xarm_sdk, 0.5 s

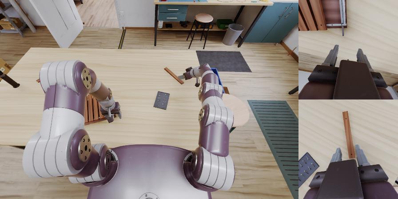R 723 -243 837, 51 40 -76, 61 -79 -1, 46. L 346 220 868, -2 0 -100, 11 -99 0, 60. Base. Camera 14 1 1564, 55 1 -83, 2 -100 0
right.set_servo_cartesian([723.1, -242.7, 837.2, -179.6, -40.2, 37.6])
right.set_gripper_position(414)
left.set_servo_cartesian([346.4, 220.5, 868.2, -179.8, 0.9, 6.5])
left.set_gripper_position(542)
base.move(0.0, 0.0, 0.0)

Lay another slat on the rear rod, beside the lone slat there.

right.set_servo_cartesian([725.8, -246.8, 800.4, -179.6, -40.2, 37.7])
left.set_servo_cartesian([346.4, 220.4, 868.2, -179.9, 0.9, 6.5])
base.move(0.0, -0.1, 0.0)
